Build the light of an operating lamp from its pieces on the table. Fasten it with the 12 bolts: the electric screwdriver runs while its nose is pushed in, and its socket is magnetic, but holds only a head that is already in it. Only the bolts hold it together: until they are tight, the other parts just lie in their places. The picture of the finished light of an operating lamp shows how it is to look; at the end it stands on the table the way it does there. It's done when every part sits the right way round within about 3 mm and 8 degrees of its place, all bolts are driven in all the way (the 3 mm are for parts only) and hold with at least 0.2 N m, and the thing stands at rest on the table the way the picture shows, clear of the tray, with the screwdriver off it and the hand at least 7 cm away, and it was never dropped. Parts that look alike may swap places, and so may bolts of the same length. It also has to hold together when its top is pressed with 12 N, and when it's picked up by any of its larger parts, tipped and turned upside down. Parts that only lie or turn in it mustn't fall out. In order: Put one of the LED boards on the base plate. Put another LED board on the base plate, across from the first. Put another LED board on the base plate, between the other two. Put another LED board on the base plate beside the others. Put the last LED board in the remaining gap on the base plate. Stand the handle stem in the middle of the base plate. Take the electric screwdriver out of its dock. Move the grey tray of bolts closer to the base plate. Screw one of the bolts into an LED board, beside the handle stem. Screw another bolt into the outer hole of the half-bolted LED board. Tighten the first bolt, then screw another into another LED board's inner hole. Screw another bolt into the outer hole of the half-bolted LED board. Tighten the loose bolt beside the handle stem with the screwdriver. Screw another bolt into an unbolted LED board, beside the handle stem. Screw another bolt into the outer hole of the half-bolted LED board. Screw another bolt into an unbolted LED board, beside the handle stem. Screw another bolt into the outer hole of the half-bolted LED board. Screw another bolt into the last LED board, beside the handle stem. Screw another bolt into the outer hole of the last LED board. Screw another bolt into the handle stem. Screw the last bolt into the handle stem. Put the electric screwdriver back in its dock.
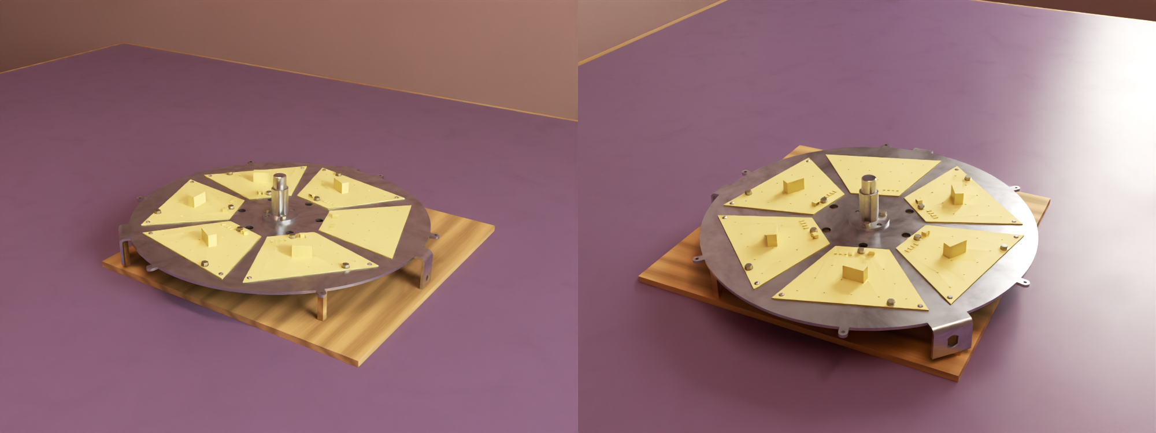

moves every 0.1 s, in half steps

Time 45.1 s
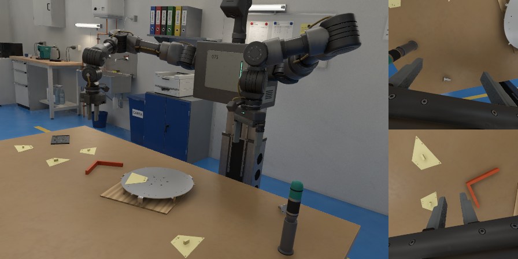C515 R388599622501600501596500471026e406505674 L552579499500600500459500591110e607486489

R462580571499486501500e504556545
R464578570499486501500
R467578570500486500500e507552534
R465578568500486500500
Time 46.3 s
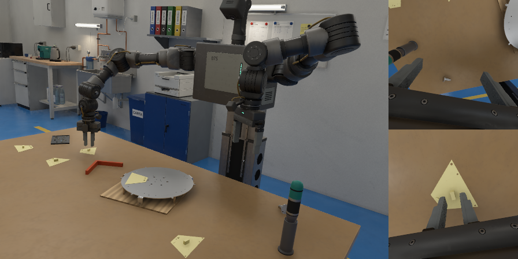C515 R374640649500600500599500489026e407528680 L552579500500600500459500591110e607486490

hold
L500500500
hold
hold
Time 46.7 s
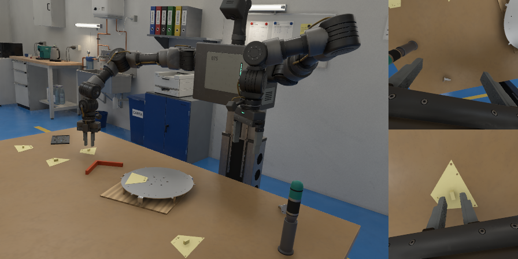C515 R374640649500600500599500489026e407528680 L552579500500600500459500591110e607486490

hold
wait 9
R500502500
R500514500
R499526499e500524492
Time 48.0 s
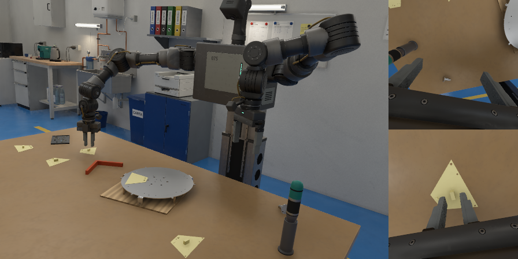C515 R374640649500600500599500488026e407528680 L552579500500600500459500591110e607486490

R499534499
R500530500
R500518500
hold
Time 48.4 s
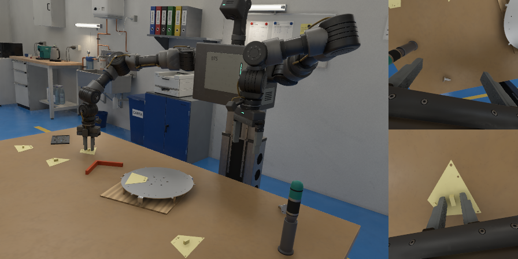C515 R374647649500600500599500488026e407533678 L552579500500600500459500591110e607486490

hold
R500498500500500500474
hold
hold
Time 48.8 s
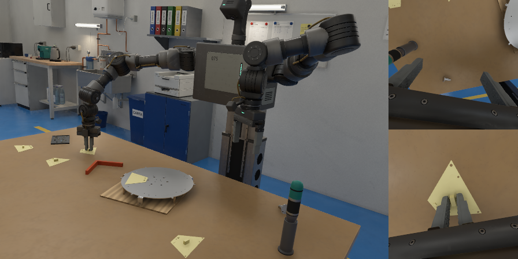C515 R374646649500600500599500488014e407533678 L552579500500600500459500591110e607486490

hold
hold
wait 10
R500484500
R500460500
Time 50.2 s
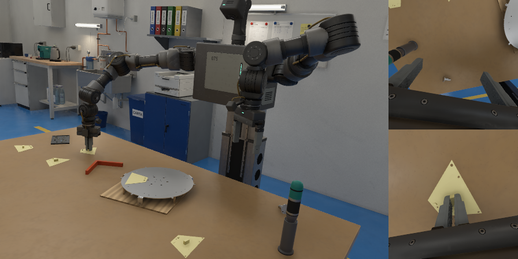C515 R374646649500600500599500489007e407532678 L552579500500600500459500591110e607486490

R506430495
R513410488
R531406471503492500500
R550416454503482500500
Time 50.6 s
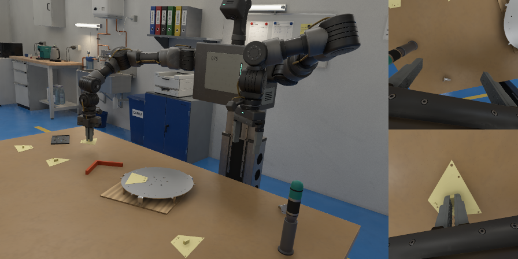C515 R376630647500600500599500490007e408525685 L552579500500600500459500591110e607486490

R564426437501476499500
R570434432501478499500e496470487
R573438429501478499500
R576440429501478499500
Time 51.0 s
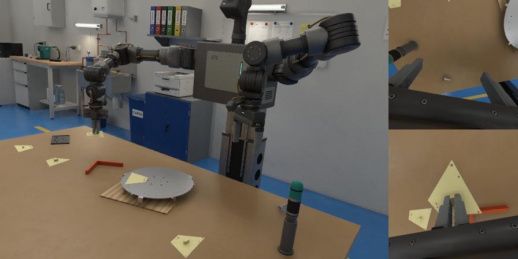C515 R389617634499600501600501505007e407519684 L552578500500600500459500591110e607486489

R573440432499478499500
R573438432499478499500e491472459
R573436432499478499500 Le506504503
R573440432501478499500e491460437
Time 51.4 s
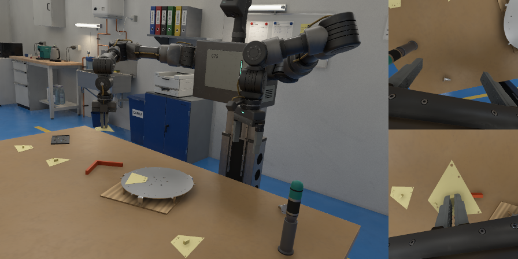C515 R403605620499600500598501520007e405514676 L552578500500600500459500591110e607485489

R574440433501478499500e494446429
R573434432501478499500e500424421
R576436432501478499500e505428418
R573438432501478499500
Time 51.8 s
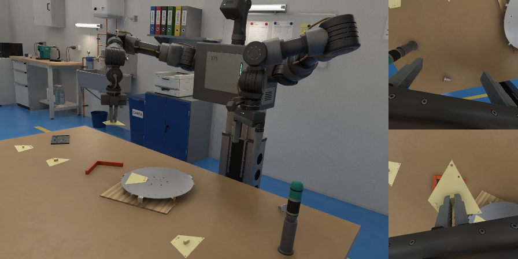C515 R418593607499600501594500534007e405502662 L552579500500600500459500591110e607487490

R570438432499478499500e513440420
R567440434499480499500e521432420
R557450447500482500500
R542464460501488499500
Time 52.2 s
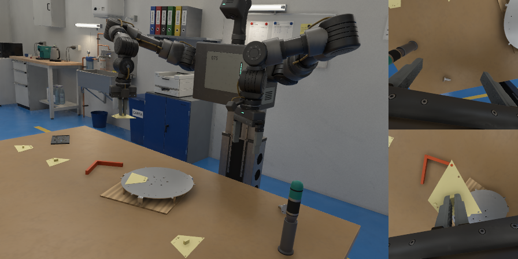C515 R431581595499600501589500547007e409490647 L552579500500600500459500591110e607486489

R526476475499492499500
hold
hold
hold
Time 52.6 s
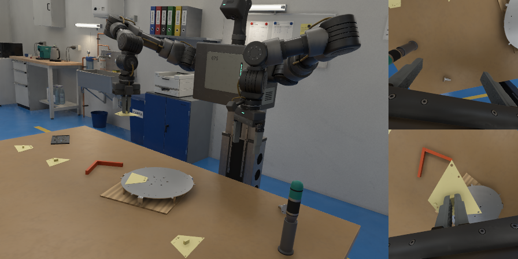C515 R434578592500600500587500550007e410488644 L552579500500600500459500591110e607486489

hold
R501500499
hold
hold
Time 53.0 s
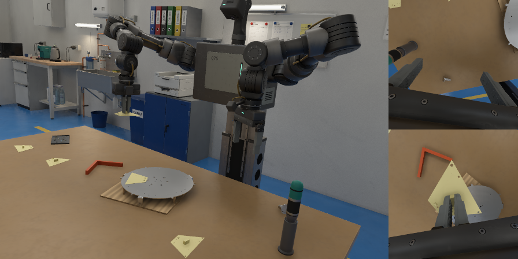C515 R434579592500600500587500550007e410488644 L552579499500600500459500591110e607486489

hold
hold
hold
hold
L497500500 B500500496
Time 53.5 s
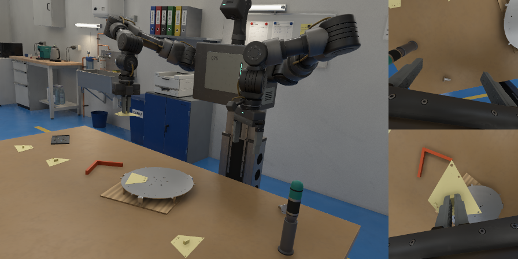C515 R434579592500600500587500550007e410488644 L552579500500600500459500591110e607486489

R497500511500502500500 L487500501500502500500 B500500484
R490500534500508500500 L466500505500508500500 B500500466
R481500559500512500500 L442498508500512500500 B500500449
R481502573500514500500e495504571 L427496516499516501500 B500500437
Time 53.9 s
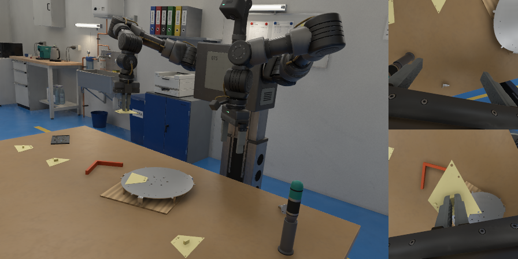C515 R430578607499600501592500538007e411489662 L536579501500600500471500596110e590486486

R485502569500514500500 L434496520499514501500 B500500431
R496500548500510500500 L456498517500510500500 B500500432
L484500507500504500500 B500500438
R506496492 L509502495500498500500 B500500448
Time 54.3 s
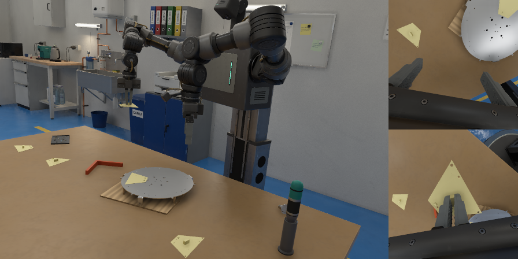C515 R427579640500600500599500515007e421490700 L504578512500600500495500600110e552486487

R502498470501494499500 L529502484500494500500 B500500462
R496500449501490499500 L545500475500490500500 B500500481
R494500432500486500500 L558500468501486501500
R497498429501486501500 L562502467501486501500e566500477
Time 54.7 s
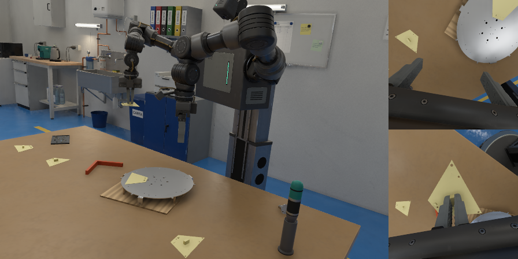C515 R428579645500600501599500511007e424489701 L500578514500600500498500600110e549486484

R502498446501488501500 L549502473500488500500
R501498472 L527500488
R497500491 L510496499
hold
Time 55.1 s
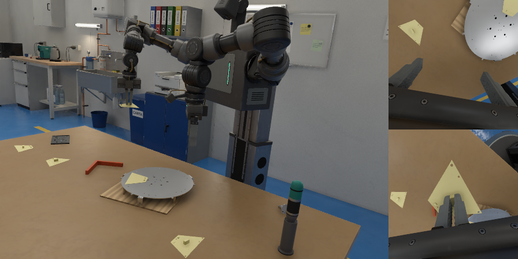C515 R428578637500600502599500517007e423488693 L507579510500600500493500600110e556486482

L499498501500500500500
hold
hold
R500500500
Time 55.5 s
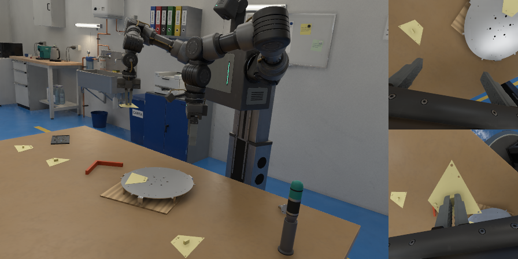C515 R428578637500600501599500517007e423488693 L507579510500600500493500600110e556486482

R499500501
hold
hold
hold
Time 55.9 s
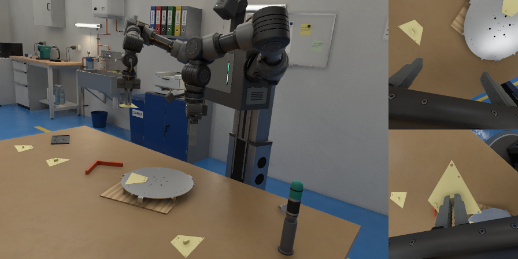C515 R427579637500600501599500517007e423488693 L507578511500600500493500600110e556486482

hold
hold
hold
hold
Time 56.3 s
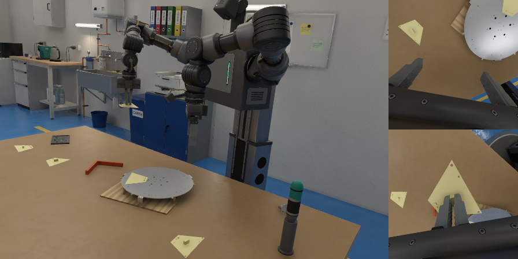C515 R428578637500600501599500517007e423488693 L507578510500600500493500600110e556486482

hold
hold
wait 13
R501502499
R510510485500490500500
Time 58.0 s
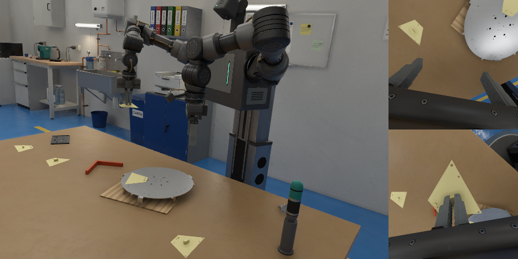C515 R428579637500600501599500517007e423488693 L507578510500600500493500600110e556486482

R519522468500478500500
R533536444500462500500
R541548426500452500500
R548556417500444500500
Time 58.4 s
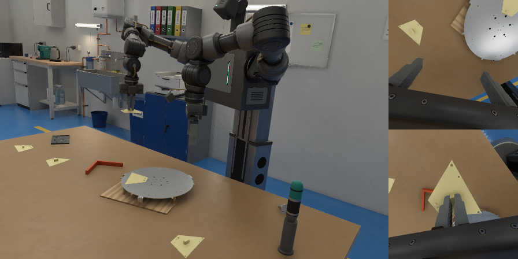C515 R433585628500600501593500538007e420491681 L507578511500600500493500600110e556486482

R551560414499442499500e495532387
R551558414499442499500
R551558414499442499500
R551560417497444500500
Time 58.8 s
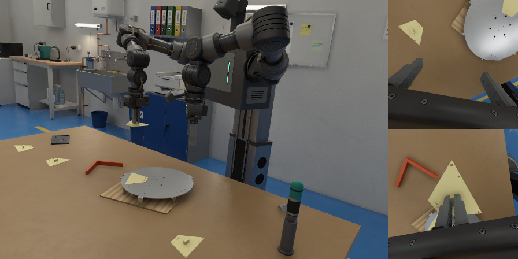C515 R443597611500600502571499571007e420498659 L507579510500600500493500600110e556486482

R549560415499442501500
R549558415499442501500e530540395
R550558412500442500500
R549558415500444500500
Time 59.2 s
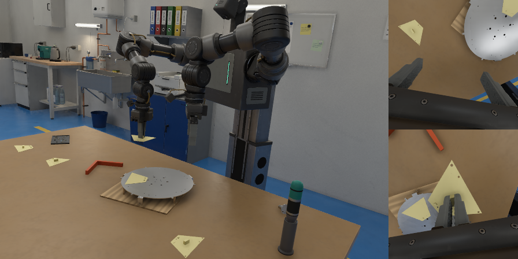C515 R451607596499600501543499590007e426507638 L507579510500600500493500600110e556486482

R551558414499442499500
R551558414497442500500
R548560417499444501500e559538411
R540568432499454501500
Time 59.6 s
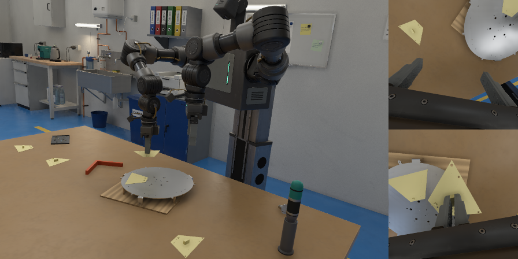C515 R462620578500600501500499600007e436516620 L507578510500600500493500600110e556486482

R531576449499464501500
R518570472499480501500e526562473
R506558489e513562493 Le500498500
R500534500
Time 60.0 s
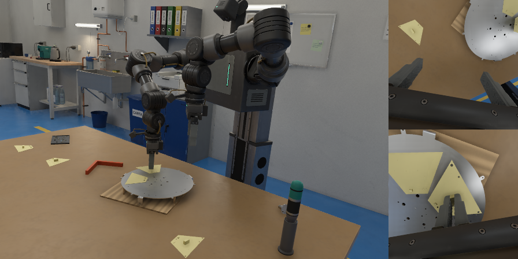C515 R467634570499600501483499599007e443528613 L507579510500600500493500600110e557487482

hold
R500504503500500500500
hold
hold
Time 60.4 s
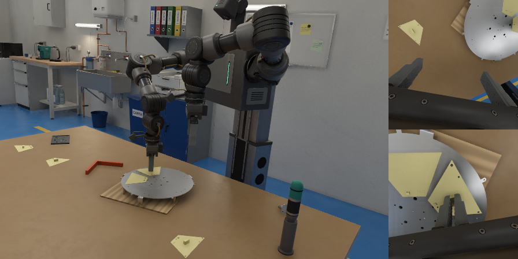C515 R466635570499600501483499599007e443529613 L507578510500600500493500600110e556486482

hold
hold
hold
hold
hold
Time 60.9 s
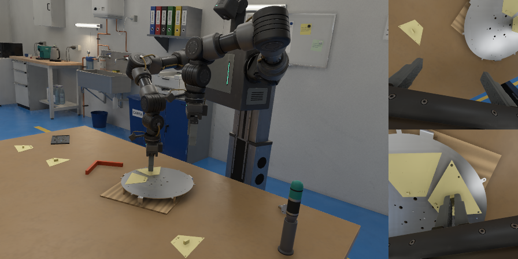C515 R466635570499600501484499599007e443529613 L507578510500600500493500600110e556486482

hold
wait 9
R499502501
R497504503
R497506503
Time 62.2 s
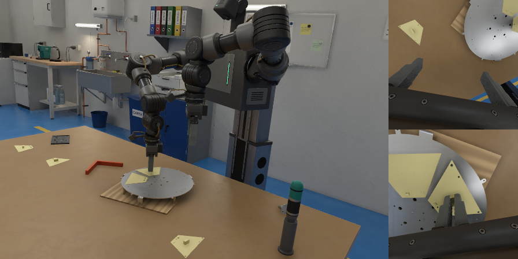C515 R466636571499600501483499599007e443529613 L507578510500600500493500600110e556486482

R499506501
hold
R500504500
hold
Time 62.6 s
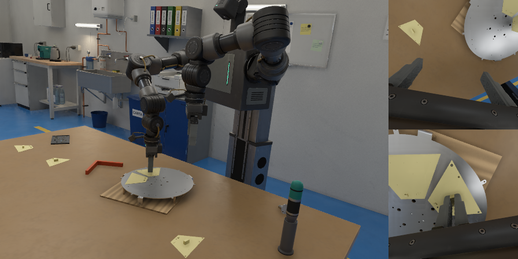C515 R466637571499600501484499599007e443530613 L507578510500600500493500600110e556486482

hold
R500502500
hold
R500504500
hold
R500504500
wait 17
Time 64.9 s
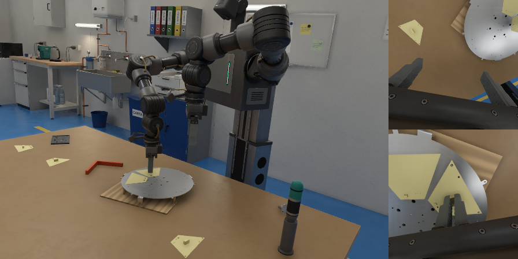C515 R466637571499600501483499599007e443531613 L507578510500600500493500600110e556486482

R500504500500500500515
hold
hold
hold
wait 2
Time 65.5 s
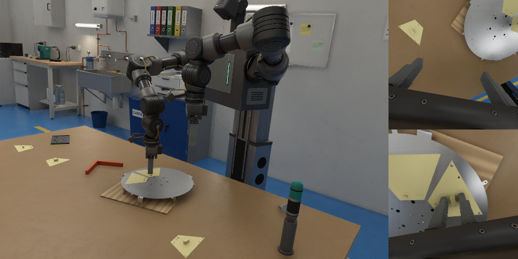C515 R466637571499600501483499599022e443531613 L507578510500600500493500600110e556486482

hold
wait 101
R500496500 L500500500500500500490
R501476501 L500506494
R498452504 L500512489500498500471
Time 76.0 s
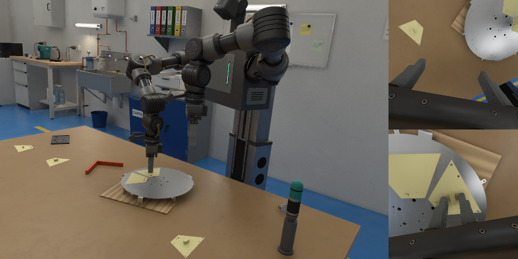C515 R466636571499600501483499599022e443530613 L507579510500600500493500600100e556486482

R491426514 L502520482500494500500
R481414529 L502526476500488500475
R467416553 L501528472500486500500
R457428574 L499530473500486500474
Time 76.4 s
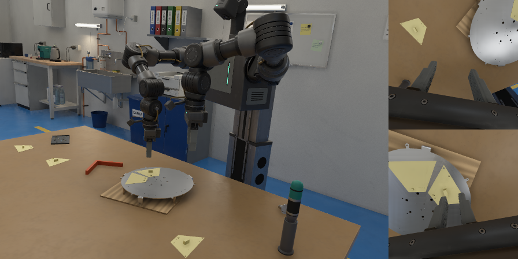C515 R463621576499600501483499599022e437518619 L507583506500600500486500599061e557490481

R449436589 L498530472500488500500
R448440590e449442592 L500534470499486501481
R448440590 L501546455499482501500
R450440590 L505562441499476501500
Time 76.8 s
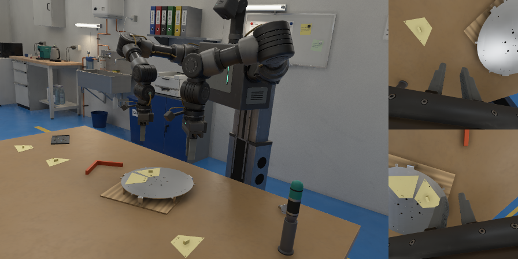C515 R452607595499600500483499599022e426507637 L507592498500600500474500597028e559495479

R452442589 L505574429500472500500
R450442588e475448605 L502576429500470500500e513564485
R448442587 L501576428499470501500
R448442587 L504576428499470501503
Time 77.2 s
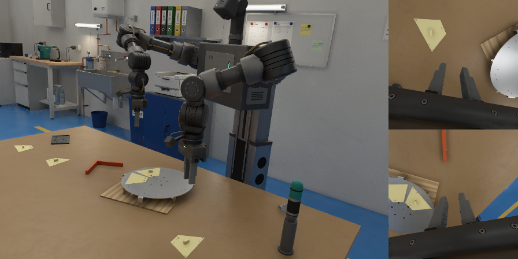C515 R442595612499600501484499599022e421497658 L508607483500600500456500590028e561507476

R449442589 L504578428499470501500
R450442588e503458615 L501578428499470501500
R452442586 L501580428499470501495
R455444581 L501580431499472501500
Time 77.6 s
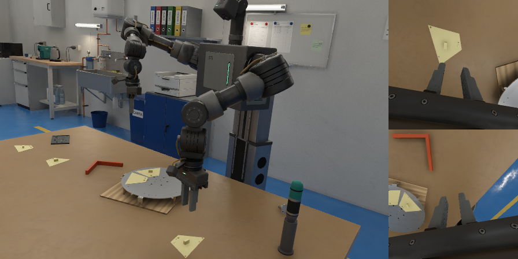C515 R432584629499600501484499599022e421489681 L508623469500600500438500579026e559517475

R464456564 L502584446499478501500
R474470546 L501584466499486501500
R485484525 L499572484
R494494508500500500500 L497552494
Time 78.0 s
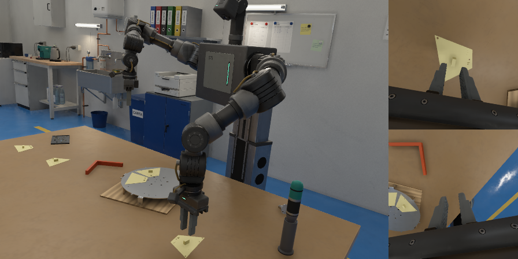C515 R428578637500600501483499599022e423487693 L509638463500600500432500573026e555528477

L497528500
hold
L499500501
hold
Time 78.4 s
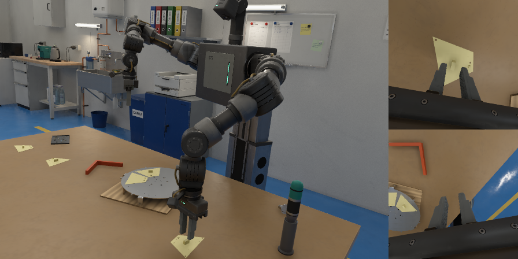C515 R428579637499600500483499599022e423487694 L508640463499600499432500573026e554531478

hold
hold
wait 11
L501510501
L501524501
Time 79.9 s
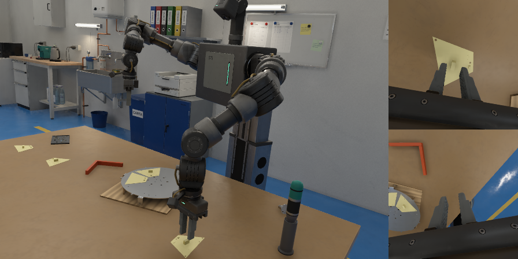C515 R428579637499600501483499599022e423487694 L508641463499600499432500573026e554531478

L501532501
L500532500
L500520500
hold
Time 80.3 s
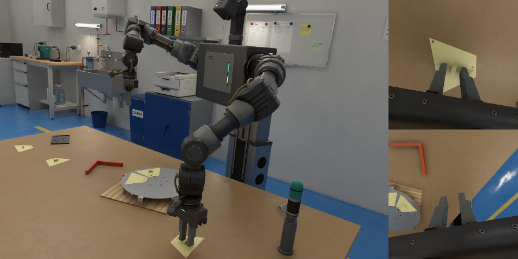C515 R428579637499600501483499599022e423487694 L509646463499600499432500573026e552535479

L500500500
L500500500500500500474
L500500500
hold
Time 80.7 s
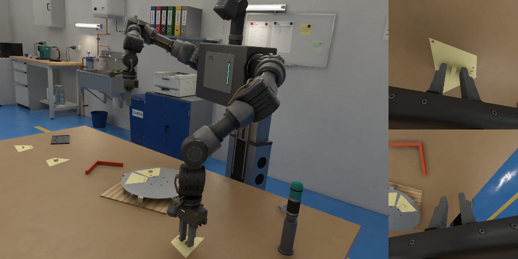C515 R428579637499600501483499599022e423487694 L509647463499600499432500573023e552535479

hold
hold
hold
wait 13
L500492500
